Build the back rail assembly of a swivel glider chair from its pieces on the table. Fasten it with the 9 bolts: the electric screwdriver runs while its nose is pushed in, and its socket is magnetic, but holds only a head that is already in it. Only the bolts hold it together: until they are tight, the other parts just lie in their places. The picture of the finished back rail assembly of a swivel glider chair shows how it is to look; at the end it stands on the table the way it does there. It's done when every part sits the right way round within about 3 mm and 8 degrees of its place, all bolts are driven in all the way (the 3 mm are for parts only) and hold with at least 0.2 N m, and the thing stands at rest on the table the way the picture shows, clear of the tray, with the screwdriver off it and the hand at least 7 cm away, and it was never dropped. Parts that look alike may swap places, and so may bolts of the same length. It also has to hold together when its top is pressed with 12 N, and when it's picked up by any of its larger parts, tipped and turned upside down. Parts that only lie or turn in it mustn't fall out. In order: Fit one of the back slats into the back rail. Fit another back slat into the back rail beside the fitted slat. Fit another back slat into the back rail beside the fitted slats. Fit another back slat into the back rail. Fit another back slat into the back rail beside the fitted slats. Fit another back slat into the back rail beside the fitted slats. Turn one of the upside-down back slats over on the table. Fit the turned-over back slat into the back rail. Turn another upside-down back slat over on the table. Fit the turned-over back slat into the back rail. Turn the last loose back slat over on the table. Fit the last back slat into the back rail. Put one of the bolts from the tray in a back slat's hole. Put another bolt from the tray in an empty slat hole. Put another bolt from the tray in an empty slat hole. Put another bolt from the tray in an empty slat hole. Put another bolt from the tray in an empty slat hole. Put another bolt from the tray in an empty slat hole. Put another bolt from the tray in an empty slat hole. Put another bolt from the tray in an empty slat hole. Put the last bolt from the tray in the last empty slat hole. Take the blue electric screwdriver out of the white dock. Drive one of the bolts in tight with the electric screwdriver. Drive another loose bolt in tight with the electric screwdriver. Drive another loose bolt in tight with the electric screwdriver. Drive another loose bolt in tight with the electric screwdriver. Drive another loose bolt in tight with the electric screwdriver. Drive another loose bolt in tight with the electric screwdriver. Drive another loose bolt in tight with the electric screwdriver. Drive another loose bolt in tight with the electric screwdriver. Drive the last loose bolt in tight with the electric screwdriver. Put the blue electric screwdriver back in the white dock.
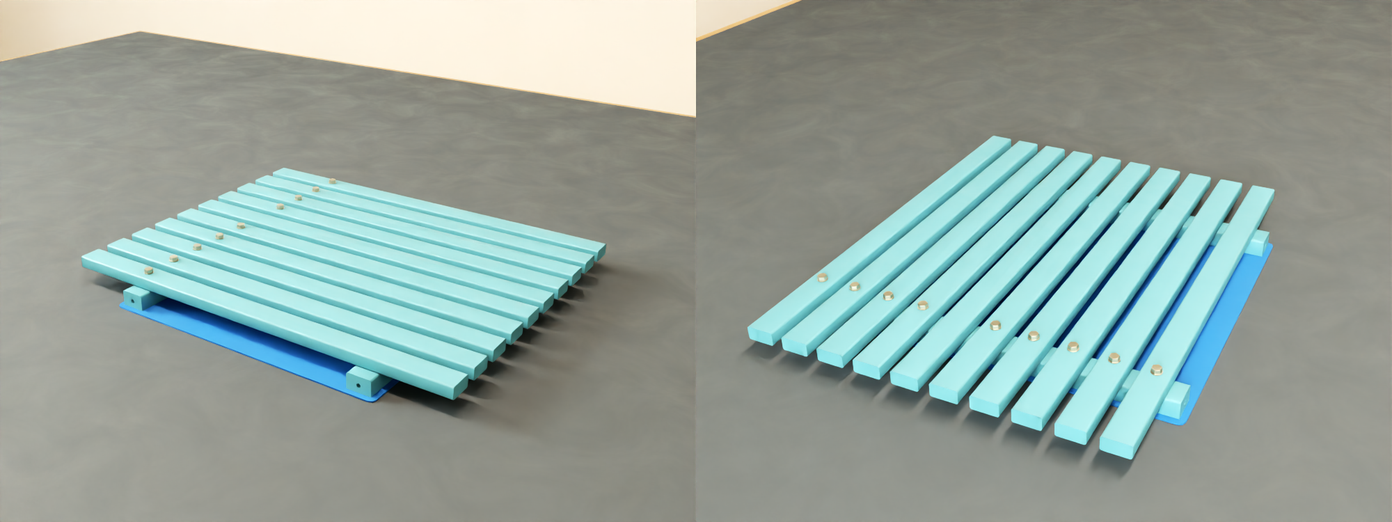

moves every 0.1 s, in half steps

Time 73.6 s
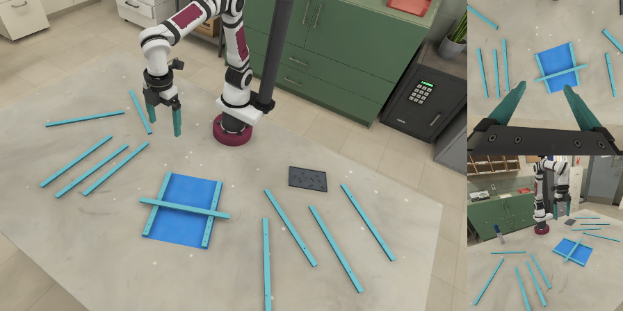C548 R469645403501600499584499446080

hold
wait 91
R497504503500500500460
R494510506500500500460
R485524511500500500460
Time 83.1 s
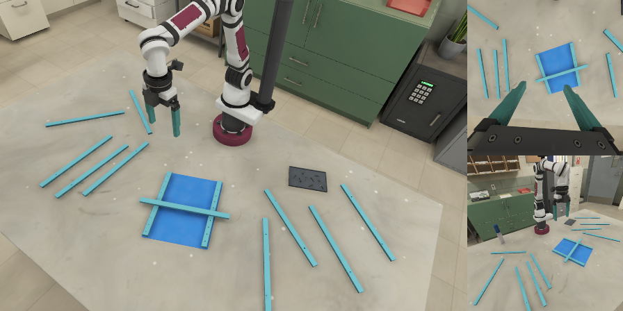C548 R468647404501600499584499446072

R474544517
R464560524500500500466
R455570531
R450574535
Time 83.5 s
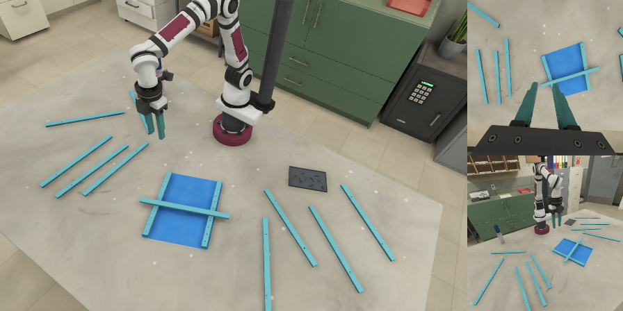C548 R459660410502600499584498446031

R446576536
R444576536
R445576538
R444576541
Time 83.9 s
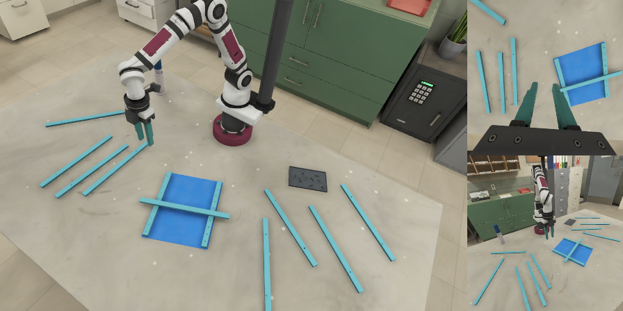C548 R447677418502600499584498446031

R444576541
R443576539501498504500
R442576537
R442574537
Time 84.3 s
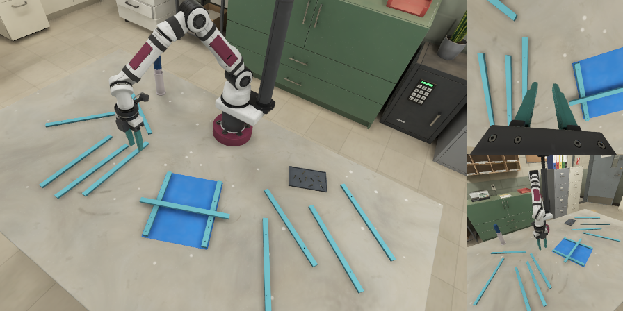C548 R435694426502600500584498446031

R442574541
R446568540
R453560536
R463546530
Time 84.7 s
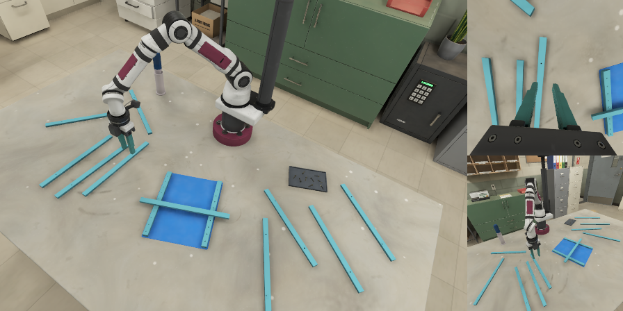C548 R424708434502600500584498446031

R477528520
R486514509
hold
R498502501
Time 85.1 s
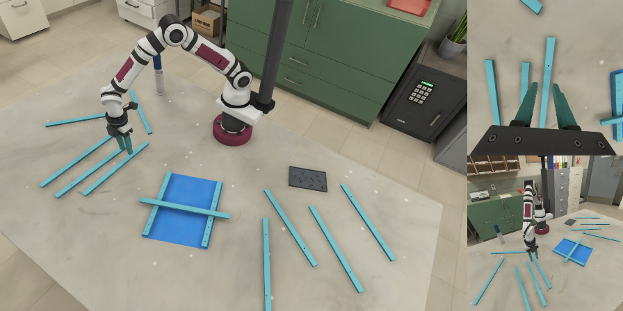C548 R422711436501600500584499446031

hold
hold
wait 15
R500500500500500500497
R499506498
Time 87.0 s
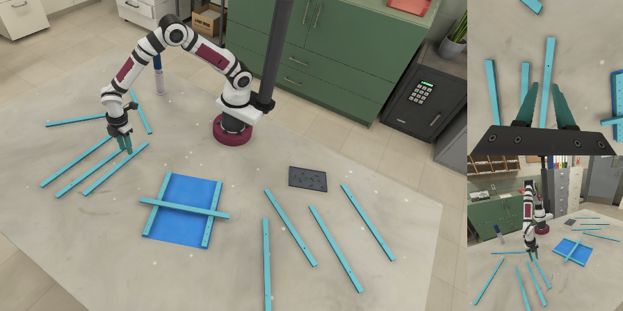C548 R422711436501600500584499446028

R498518492
R498530488
R498536488
R497536490
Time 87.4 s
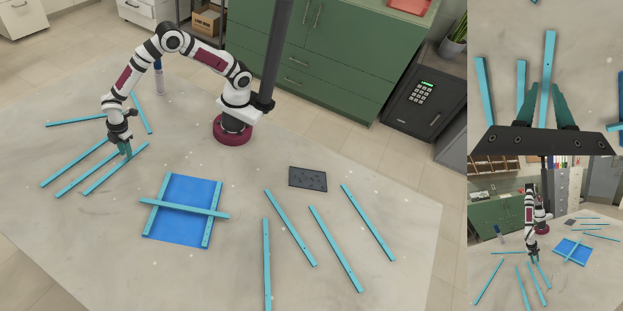C548 R421718434501600500584499446028

R498528494
R499518498
R500510500
R500504500
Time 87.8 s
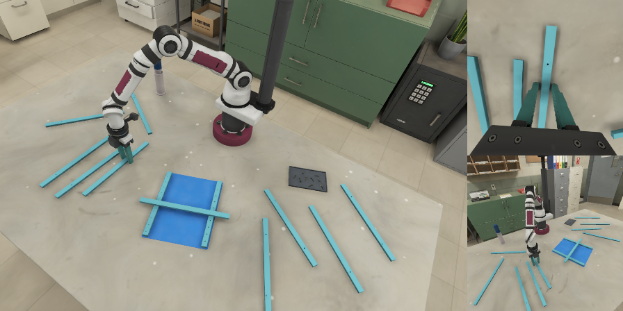C548 R421721434501600500584499446028

R500502500500500500472
hold
hold
hold
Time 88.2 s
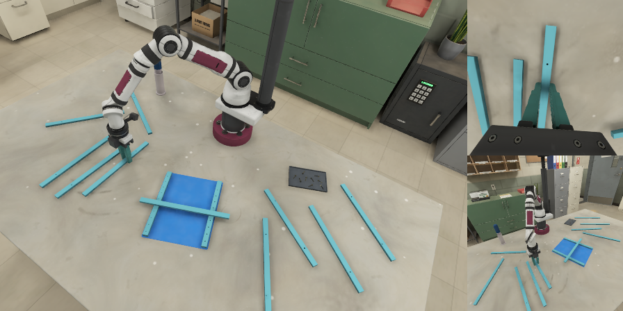C548 R421721434501600500584499446017

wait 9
R498492501
R498480501
R501460497
R508444493500502500500
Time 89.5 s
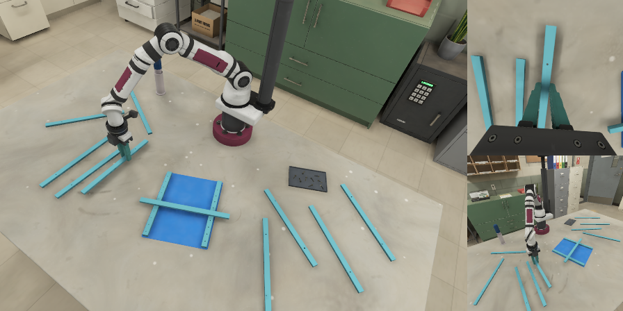C548 R421717433501600500584499446017

R522450485499508498500
R538468473499514498500
R559486461499522498500
R572494450499530498500
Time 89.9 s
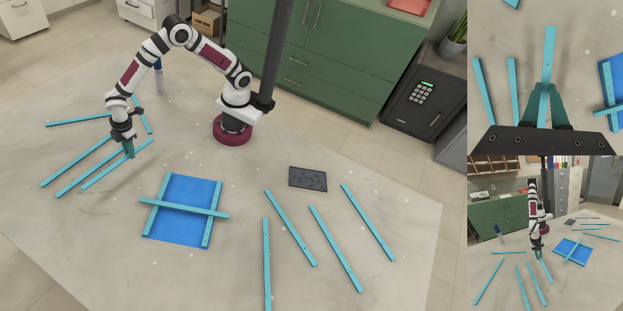C548 R429709428501600500578499438017

R583498444501534497500
R588498445501536497500
R589498443499538498500
R591498442499538496500
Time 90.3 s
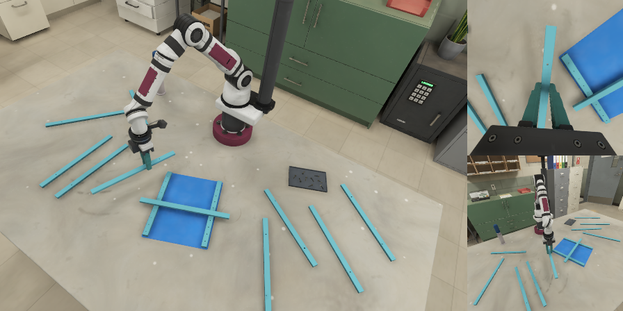C548 R447709416501600501559500419017

R593498443499540496500
R596498447499542496500
R595498449499542496500
R593498448497542497500
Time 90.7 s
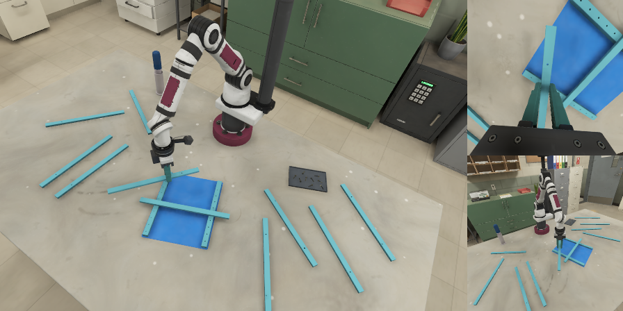C548 R467708404502600501532500405017

R591498444497542497500
R591496442499542496500
R582496447499538496500
R570500455497532497500
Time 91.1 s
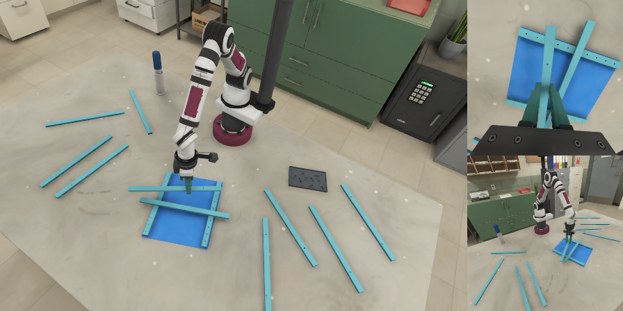C548 R486707392503600500502500400017

R549512468497522497500
R527524479499514498500
R513528489
R505524496
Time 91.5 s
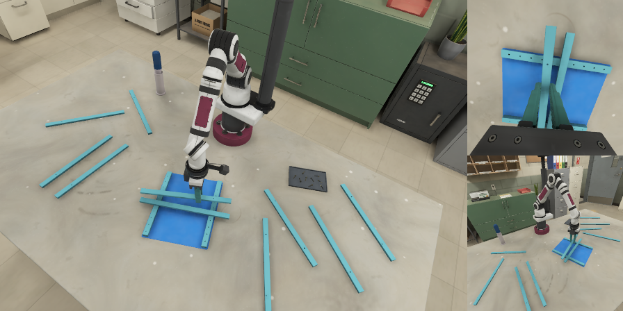C548 R493712387504600499490499401017

R500514500
hold
hold
R500500500
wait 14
R500502500
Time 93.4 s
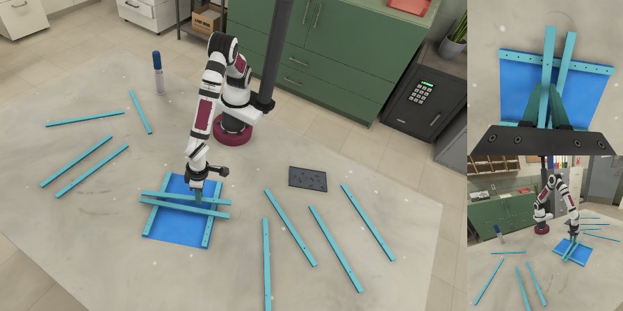C548 R493714387504600499490499401017

R502506499
R501508497
R501506497
R502506499
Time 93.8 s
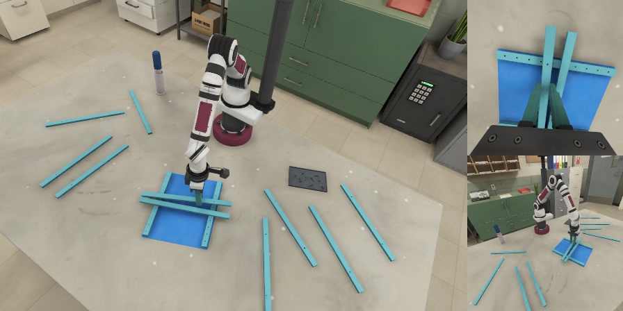C548 R493715387504600499490499401017

R500508500
R500508500
R500506500
R498504501
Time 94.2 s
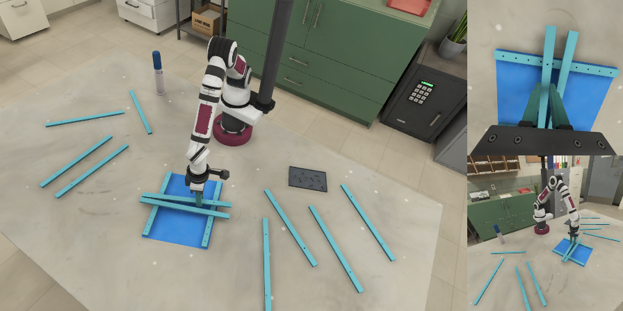C548 R493717387503600499490499401017

R496504501
R497502499
R497502497
R499502496
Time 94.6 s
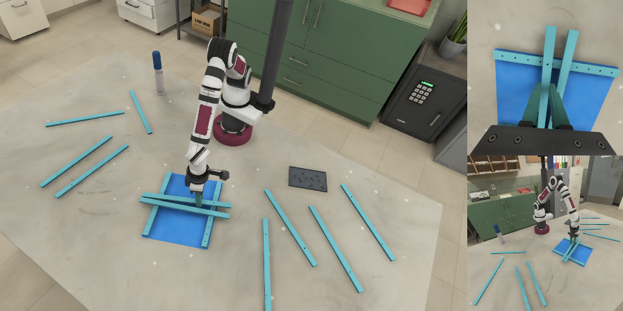C548 R493717387503600499489499401017

R499502498
R502502499
R503502501
R501502504
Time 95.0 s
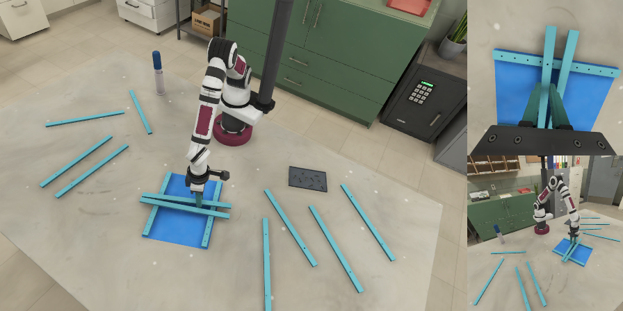C548 R493718387503600499490499401017

hold
R501502504
R499502503
hold
R498502501
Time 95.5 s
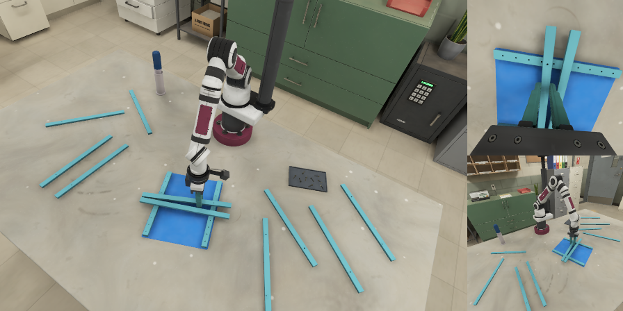C548 R493718387503600499490499400017

R497502499
R497502499
R499502498
R499504498
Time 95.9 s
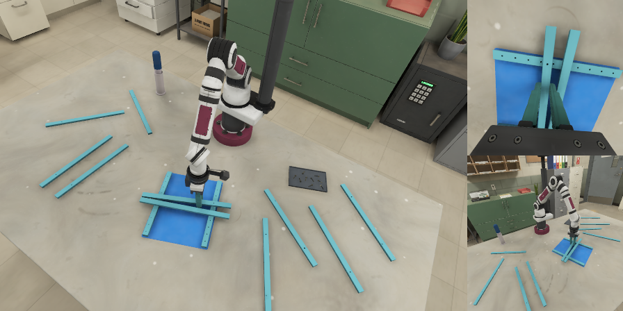C548 R493718387503600499490499401017

R500504500
R501502504499498498500
R502502506
R500502506
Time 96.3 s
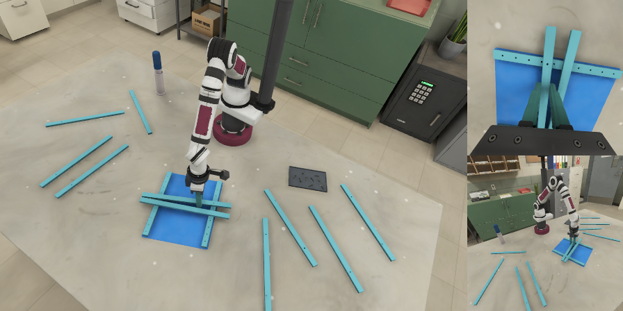C548 R493718388503600498491499400017

R499502504501498497500
hold
R498502501500500500500
hold
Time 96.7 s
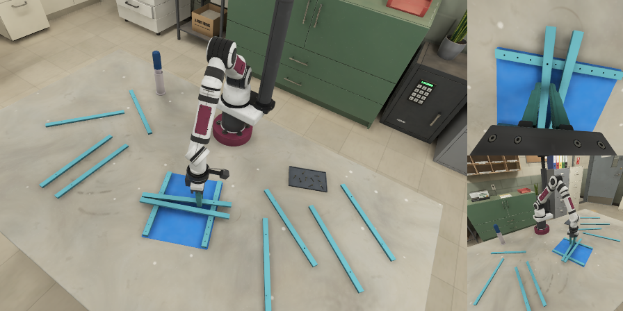C548 R493718388504600499492499400017

hold
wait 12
R498502501500500500514
R498502501500500500509
hold
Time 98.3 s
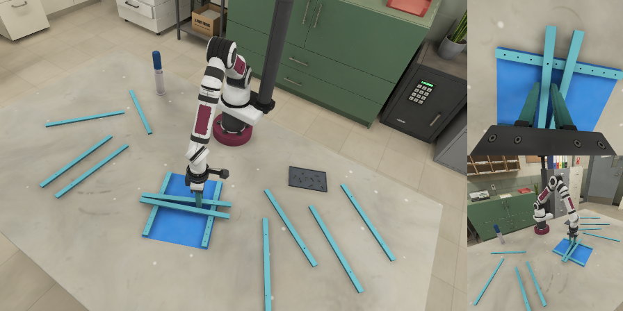C548 R493718388504600499492499400029

hold
R502498499
R502488499
R500480500
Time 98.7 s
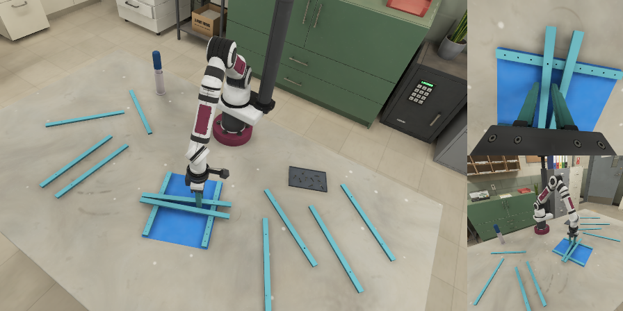C548 R493717388504600498492499400026

R500482500
R502486506502502499500
R503490518500504500500
R503494530500508500500
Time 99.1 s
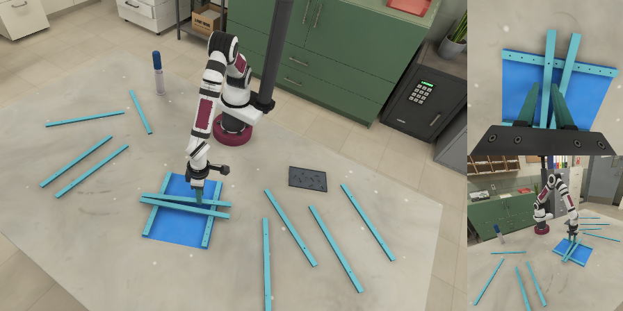C548 R493714390504600498491499400026

R505498536500510500500
R506504534502510499500
R503512524502506499500
R502516512
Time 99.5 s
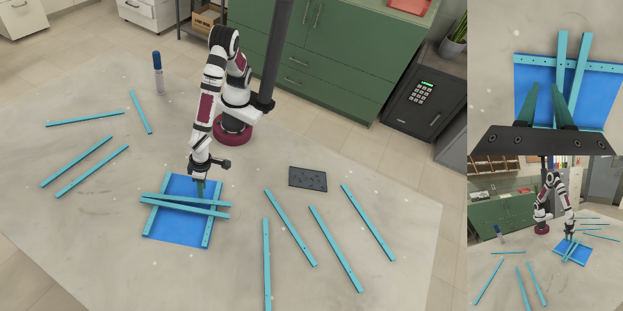C548 R494715397504600498484499401026

R501520504500502500500
R499518498
R500512492
R498506488
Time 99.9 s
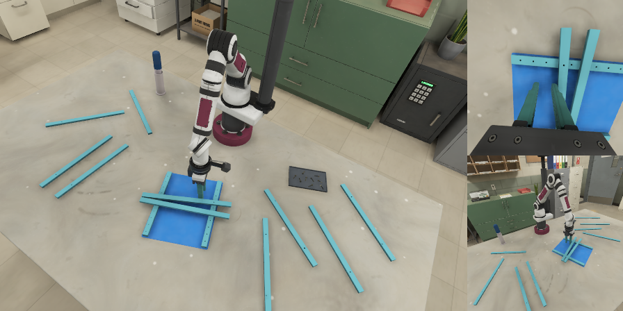C548 R494719396504600498483499401026

R498502486
R498502486
R499500490
R500500492
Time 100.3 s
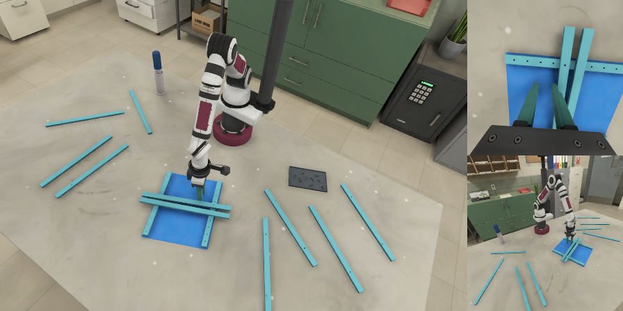C548 R494719394504600499483499401026

hold
hold
R499500498
hold
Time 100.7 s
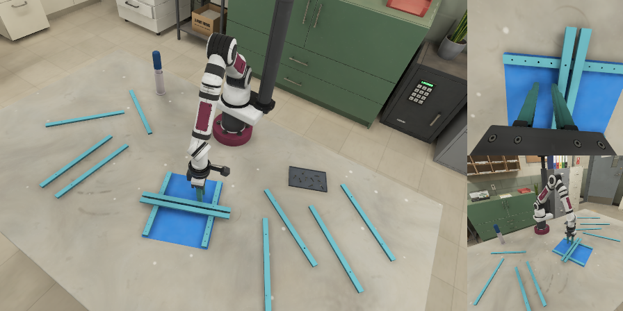C548 R494719393504600498483499401026

hold
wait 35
R501498502
R501496504
R502484506
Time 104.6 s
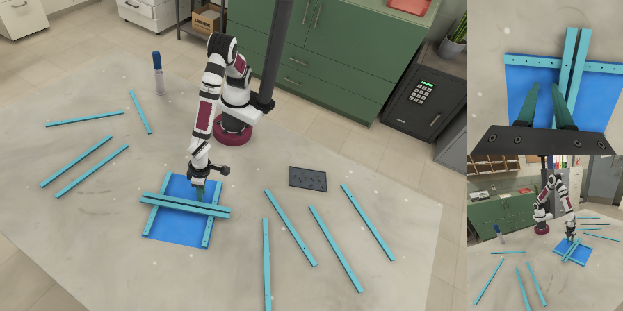C548 R494718394504600498483499401026

R501464504
R494456502500504500500
R482462502502514499500
R463476501501528497504
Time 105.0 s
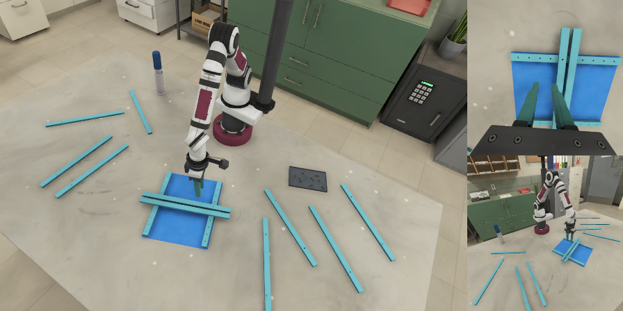C548 R491710394504600498476499403026

R441490498499544496500
R422502497499556496500
R405504497499564496500
R396504497497566499500
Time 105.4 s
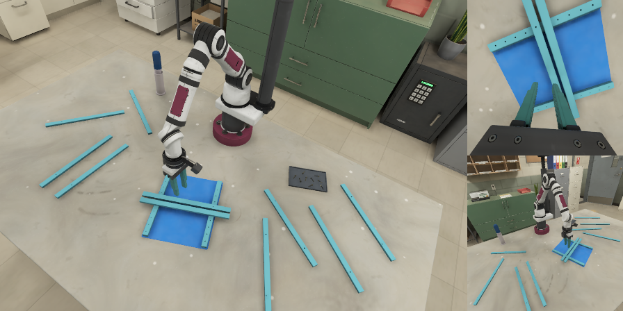C548 R473710394507600495438500422030

R395504500497564499500
R395502500496562499500
R394500502496560501500
R394500504496558501500
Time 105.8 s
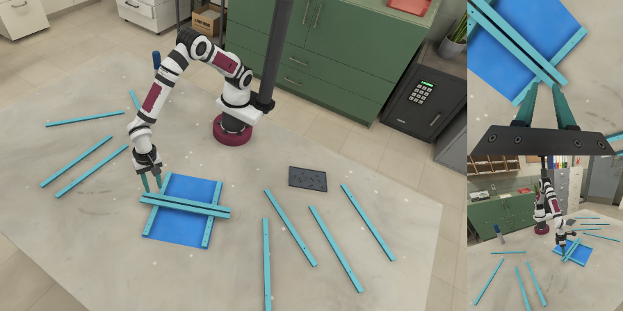C548 R450710395505599490410500457030

R397502505496556501500
R397502507497552503500
R399502511497550503500
R396502516497550503500
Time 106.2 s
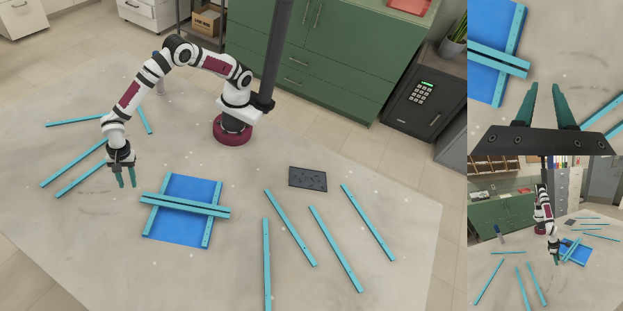C548 R428710397501599486400500495030

R395504520497548503500
R394504523497546503500
R393504527497546503500
R396502529497544503500
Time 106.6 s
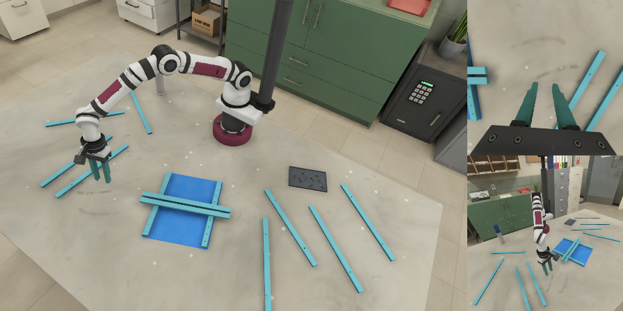C548 R405711403496599485404501529030

R401502531497542503500
R411502530497538505500
R424502524499532504500
R443502518499522504500
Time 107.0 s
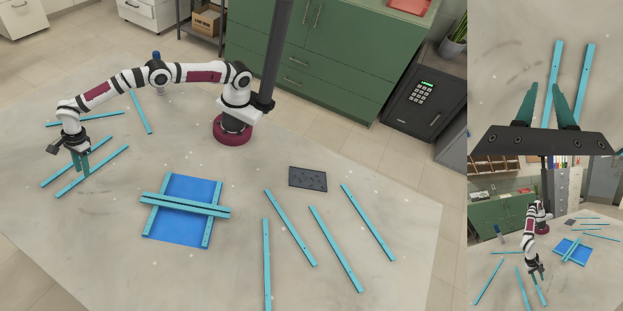C548 R388711410491599485415500553030

R464502511499514504500
R481500506499508503500
hold
hold
